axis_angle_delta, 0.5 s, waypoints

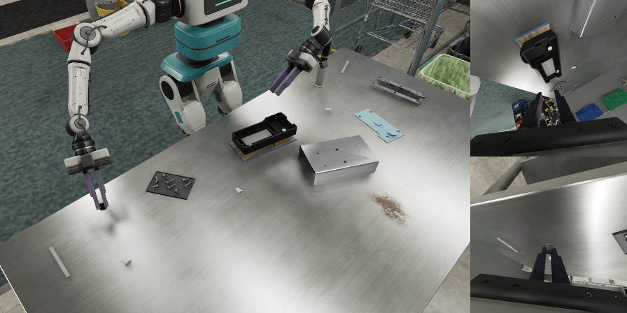R 434 -787 815, 70 -25 -67, 34 94 0, 13. L 512 -79 953, -8 -80 -60, 89 -33 31, 32. Base. Camera 1236 -992 1745, -51 50 -70, 69 72 1

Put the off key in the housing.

right position: -0.8 14.1 1.5; rotation: 0.96 0.26 -0.03 31.9; gripper: 0.8
left position: -0.1 0.0 0.0; rotation: -0.26 -0.88 -0.40 0.6
